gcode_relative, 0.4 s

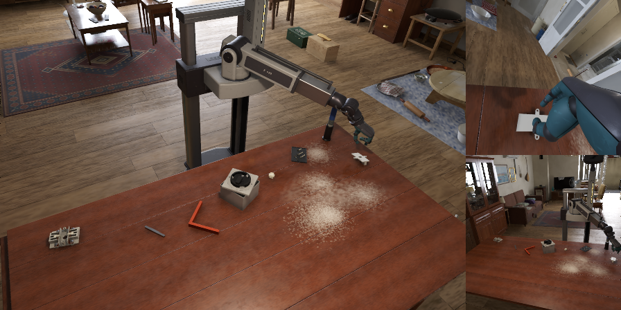R 628 424 846, 2 -2 -100, 66 76 0, 11, tips 16 26 120, 16 69 123, 6 35 85, -9 31 77, -18 32 68. Base. Camera 1474 -830 1919, -65 38 -66, 48 88 3

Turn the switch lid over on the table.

G91 G1 X5.2 Y-4.5 Z-16.7 A0.3 B0.5 C16.2 S28.8
